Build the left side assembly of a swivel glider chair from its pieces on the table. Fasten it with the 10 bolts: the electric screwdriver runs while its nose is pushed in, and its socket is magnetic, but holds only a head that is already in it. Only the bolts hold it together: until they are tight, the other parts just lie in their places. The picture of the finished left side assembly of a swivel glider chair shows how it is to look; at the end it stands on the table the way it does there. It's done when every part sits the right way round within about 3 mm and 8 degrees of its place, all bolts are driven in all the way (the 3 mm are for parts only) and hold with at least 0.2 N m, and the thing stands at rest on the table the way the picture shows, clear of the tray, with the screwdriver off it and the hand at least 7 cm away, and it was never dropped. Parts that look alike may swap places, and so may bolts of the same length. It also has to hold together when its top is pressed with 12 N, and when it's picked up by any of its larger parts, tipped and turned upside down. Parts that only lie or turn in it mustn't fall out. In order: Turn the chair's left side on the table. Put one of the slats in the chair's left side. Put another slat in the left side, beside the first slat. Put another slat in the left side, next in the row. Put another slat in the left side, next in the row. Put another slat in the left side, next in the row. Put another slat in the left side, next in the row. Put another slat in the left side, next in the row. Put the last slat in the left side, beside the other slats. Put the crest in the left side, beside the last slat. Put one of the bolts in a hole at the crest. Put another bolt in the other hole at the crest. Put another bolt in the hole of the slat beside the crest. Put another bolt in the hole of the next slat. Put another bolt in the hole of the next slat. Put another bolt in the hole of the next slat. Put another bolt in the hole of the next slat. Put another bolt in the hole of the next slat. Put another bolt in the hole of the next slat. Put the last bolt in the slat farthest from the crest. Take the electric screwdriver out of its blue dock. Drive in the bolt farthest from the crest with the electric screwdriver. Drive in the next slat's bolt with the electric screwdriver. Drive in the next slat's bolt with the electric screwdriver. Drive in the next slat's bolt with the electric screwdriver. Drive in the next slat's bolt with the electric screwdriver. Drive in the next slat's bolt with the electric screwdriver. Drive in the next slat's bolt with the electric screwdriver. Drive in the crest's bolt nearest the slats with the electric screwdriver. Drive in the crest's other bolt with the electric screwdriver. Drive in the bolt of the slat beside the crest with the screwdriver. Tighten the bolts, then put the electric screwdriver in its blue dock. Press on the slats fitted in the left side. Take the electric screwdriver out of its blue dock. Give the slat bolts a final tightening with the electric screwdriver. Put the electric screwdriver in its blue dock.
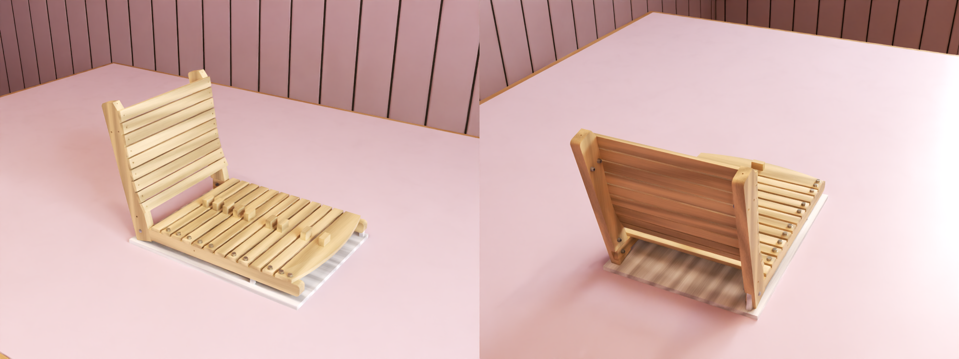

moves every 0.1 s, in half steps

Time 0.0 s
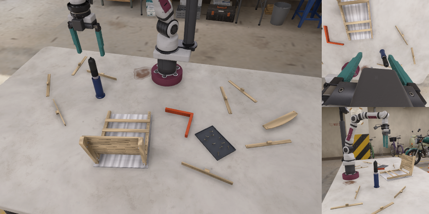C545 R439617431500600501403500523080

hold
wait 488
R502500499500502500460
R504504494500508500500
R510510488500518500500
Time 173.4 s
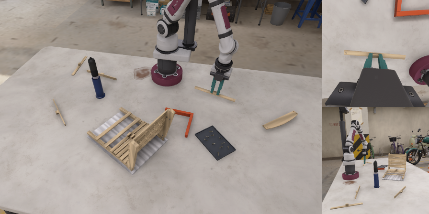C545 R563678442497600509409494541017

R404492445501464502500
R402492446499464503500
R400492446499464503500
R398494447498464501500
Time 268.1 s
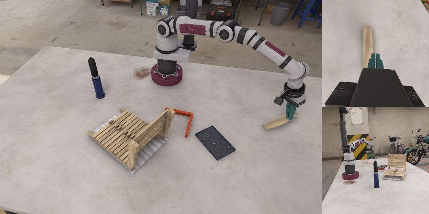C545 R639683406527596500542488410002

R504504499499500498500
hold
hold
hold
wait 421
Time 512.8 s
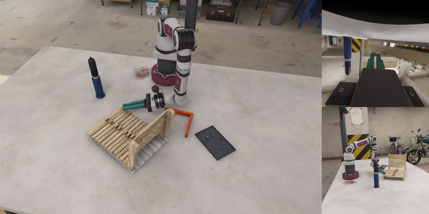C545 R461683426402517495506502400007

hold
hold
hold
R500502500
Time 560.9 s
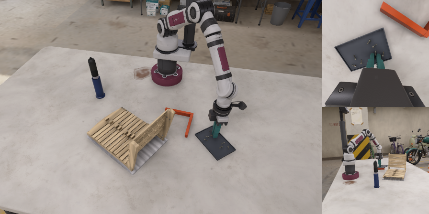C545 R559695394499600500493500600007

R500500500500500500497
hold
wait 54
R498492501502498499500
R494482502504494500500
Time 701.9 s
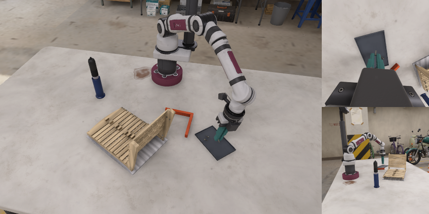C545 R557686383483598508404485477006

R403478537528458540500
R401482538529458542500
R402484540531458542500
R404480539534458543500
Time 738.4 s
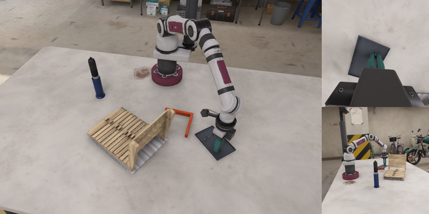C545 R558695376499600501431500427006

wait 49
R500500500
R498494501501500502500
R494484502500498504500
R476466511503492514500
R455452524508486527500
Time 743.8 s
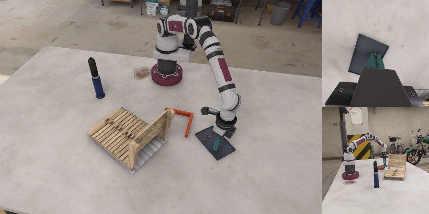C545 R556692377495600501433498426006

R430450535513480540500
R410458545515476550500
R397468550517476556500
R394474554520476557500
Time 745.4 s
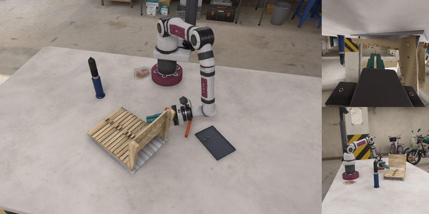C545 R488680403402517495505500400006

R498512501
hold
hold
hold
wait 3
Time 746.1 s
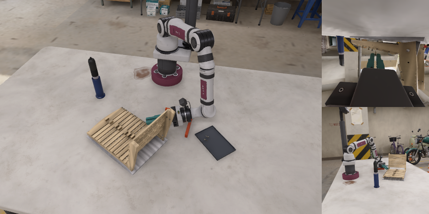C545 R487682403402517494506500400006

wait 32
R501500497497502499500
hold
R500500500498500501500
hold
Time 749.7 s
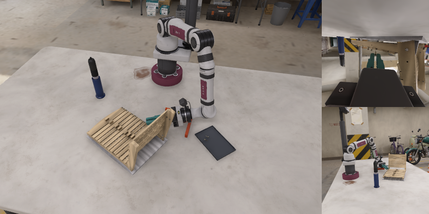C545 R487682403402517495505498400006

hold
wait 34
R500502500
R500504500
R500504500
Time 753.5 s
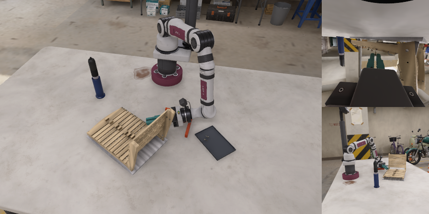C545 R487682403402517494505498400006

R500504500
R499504498
R499506498
hold
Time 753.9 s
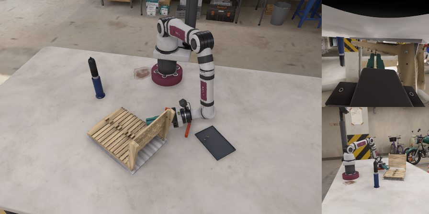C545 R487683402402517495505498400006

hold
hold
hold
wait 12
R500504500
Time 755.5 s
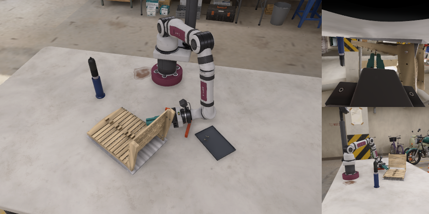C545 R487682402401516494505498400006

R501502502
hold
hold
R501504502
R499506503
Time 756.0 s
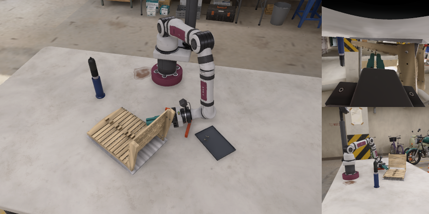C545 R487683403402516494505498400006

hold
hold
hold
hold
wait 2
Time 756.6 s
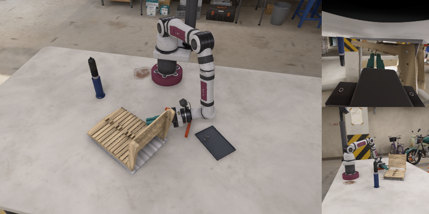C545 R487683403401516494506498400006

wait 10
R500504500
R500502500
hold
R497502499
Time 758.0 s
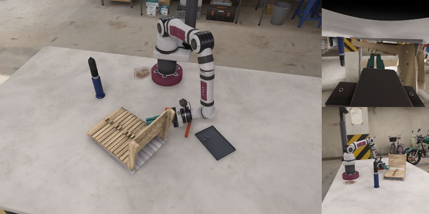C545 R487683403402516494505498400006

R497504499
hold
hold
hold
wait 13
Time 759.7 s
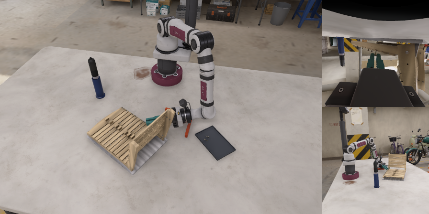C545 R487683403401516494505498400006

hold
R499502498
R499500498
hold
R499502498
R500504500
hold
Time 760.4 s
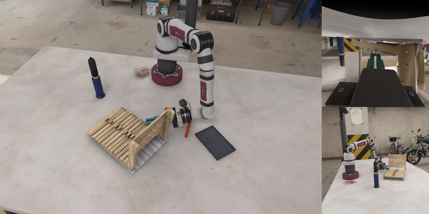C545 R487683402402516494505498400006

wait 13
R500502500
hold
R503500501
hold
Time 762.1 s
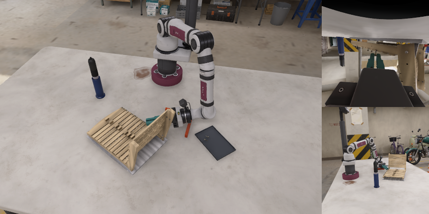C545 R487683403402517494506498400006

R503502501
R500504500
hold
hold
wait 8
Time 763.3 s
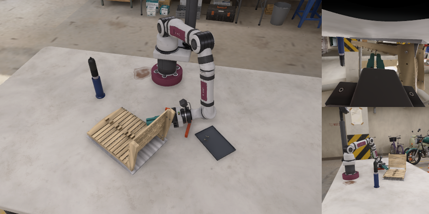C545 R488683403401516494505498400006

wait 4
R500502500
R499500498
R499502498
hold
R500504500
hold
hold
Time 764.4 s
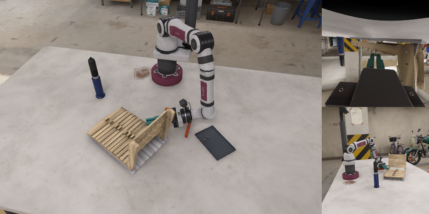C545 R488683402401516494505498400006

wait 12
R498502501
hold
R496502501
hold
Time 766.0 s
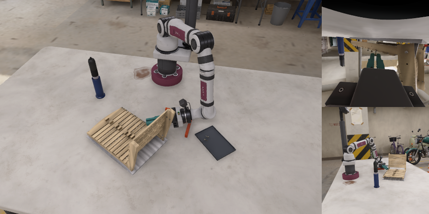C545 R487683403402517494506498400006

hold
R498504501
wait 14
R499502503
R497502503
hold
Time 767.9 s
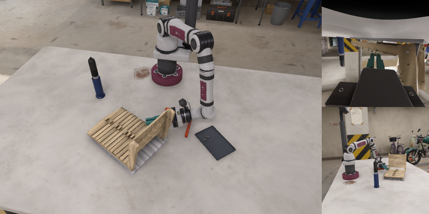C545 R487683403402517494506498400006

hold
R498504501
hold
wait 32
R498500501
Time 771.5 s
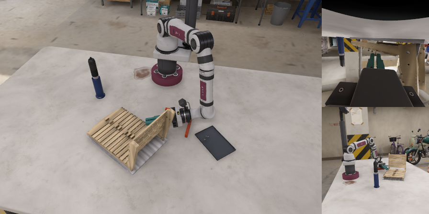C545 R487683403402516494505498400006

R501492502501500497500
R509480501499504492500
R522470500494508485500
R544468498490516474500
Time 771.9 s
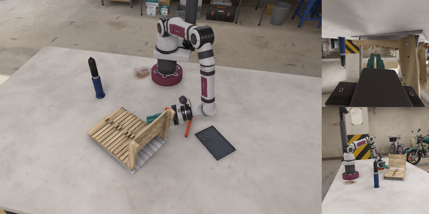C545 R489679403402522496503497400006

R565474496487522462500
R583488487485524454500
R592500477483524451500
R599510468480526448500
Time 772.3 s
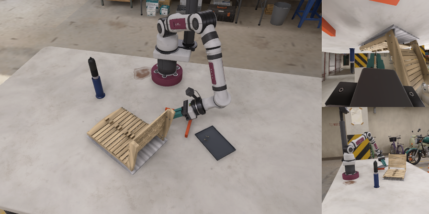C545 R504676401413549507485488402006

R600518464479526446500
R597522458480524448500
R597522452480522448500
R599522451482522447500
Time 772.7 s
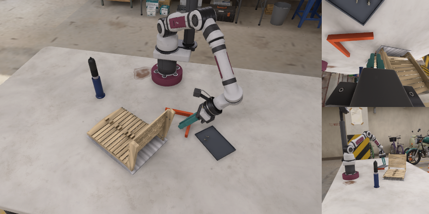C545 R524680393438578511463484408006

R599524451481522445500
R599522451481524445500
R598520449482524447500
R594526449482524449500
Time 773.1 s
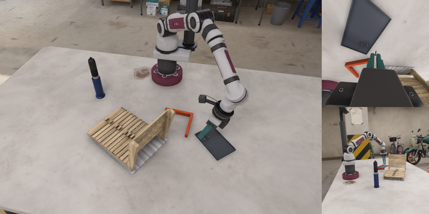C545 R544684383471595508444489418006

R582532456484522453500
R562534466487518462500
R540532476492512473500
R521530488
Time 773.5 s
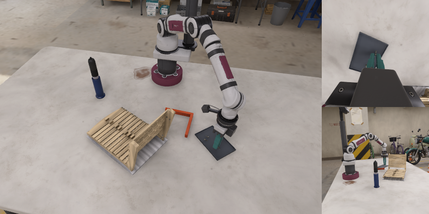C545 R557691376496600502433499426006

R507524495498502494500
R502516499
R498510501
R500506500499500498500
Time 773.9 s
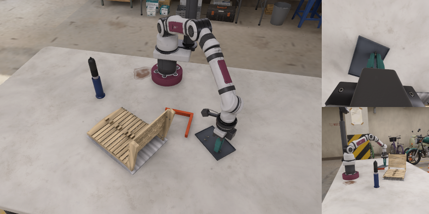C545 R558695376499600501432500427006

R500502500500500500505
R500500500500500500500
hold
hold
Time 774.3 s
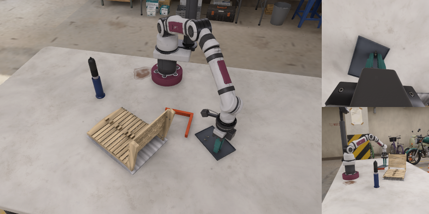C545 R558695376499600501432500427011

hold
R500496500
R499494498
R497494499
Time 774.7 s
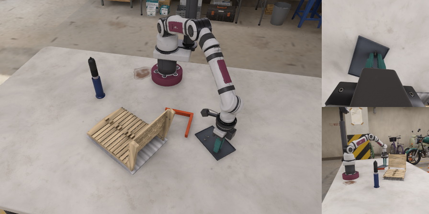C545 R558694375499600501432500427011

R498494501
R500496500
hold
hold
hold
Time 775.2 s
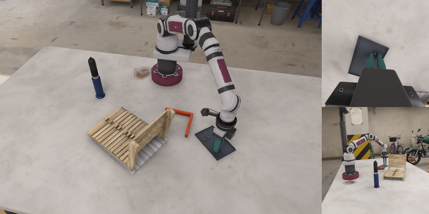C545 R558693375499600501432500427011

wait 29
R498496501
R498490501
R500486500500502500500
R502486499
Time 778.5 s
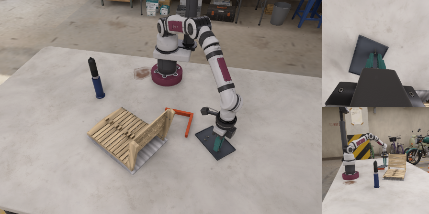C545 R558692375499600501431500427011

R504490499500502500500
hold
hold
hold
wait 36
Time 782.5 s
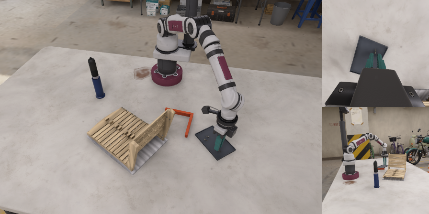C545 R558691375499600501431500428011

R501506502
R501512502500502500500
R501516502
R500516500
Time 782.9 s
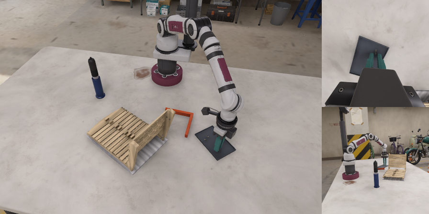C545 R559693376499600501430500428011

R498514501
R498512501
R500508500
hold
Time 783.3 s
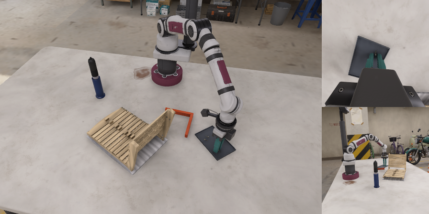C545 R558695376499600501430500428011

hold
R500502500500500500497
hold
hold
R500502500500500500497
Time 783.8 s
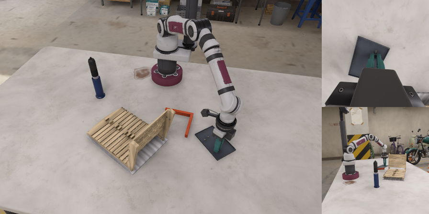C545 R558695376499600501430500428007

hold
hold
R500502500
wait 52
R498494501501500502500
R494484502501498504500
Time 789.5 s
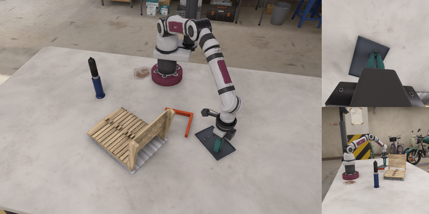C545 R558694376498600501430500428006

R480468510502494512500
R459456520507488523500
R433452532512482536500
R413458542516476547500
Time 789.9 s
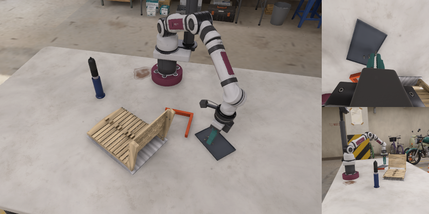C545 R548686380480598505438492422006

R400468547519474555500
R393472552520474557500
R392476552520474559500
R393476552522476558500
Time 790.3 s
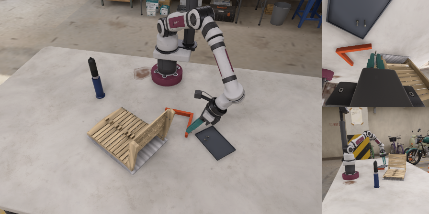C545 R527680391444582510459483410006

R393476550522476558500
R392474548523476560500
R395476540523474560500
R397480533523472560500
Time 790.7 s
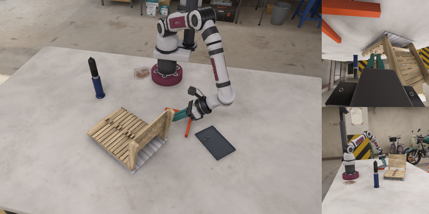C545 R506675399416553508482487403006

R400492525522472558500
R408506518522472556500
R429522510517478545500
R453534505512484532500
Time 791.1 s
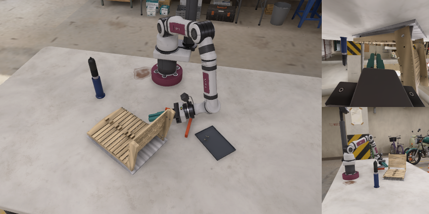C545 R489677403402522497502497400006

R475532501506490517500
R491524499
R499512498
hold
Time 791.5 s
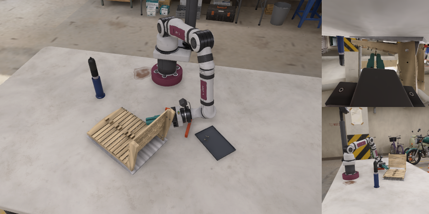C545 R487682402402517495505499400006

hold
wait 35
R500502500
R501504502
R501504502
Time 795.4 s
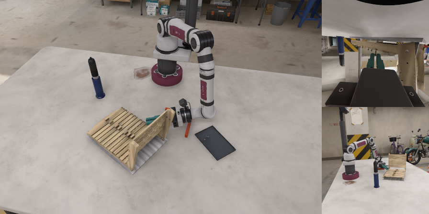C545 R487682403402517495505499400006

R501504502
R500504500
R500506500
hold
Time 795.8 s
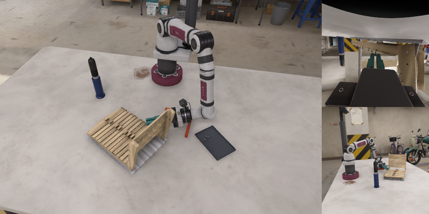C545 R487683403402517495505499400006

hold
R500506500502500499500
hold
hold
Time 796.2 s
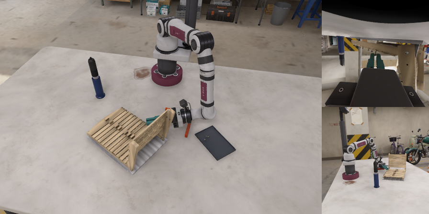C545 R487683403401516495505500400006

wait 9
R500504500
R499502498
hold
hold
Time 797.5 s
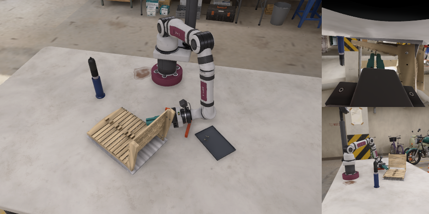C545 R487683403401516495505500400006

hold
R499504498
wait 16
R499500498
hold
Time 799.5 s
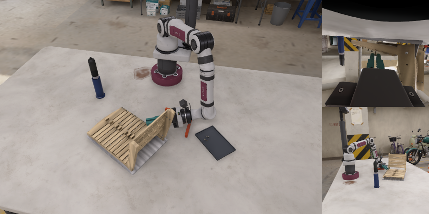C545 R487683403401516495505500400006

hold
R499502498
R499504498
hold
hold
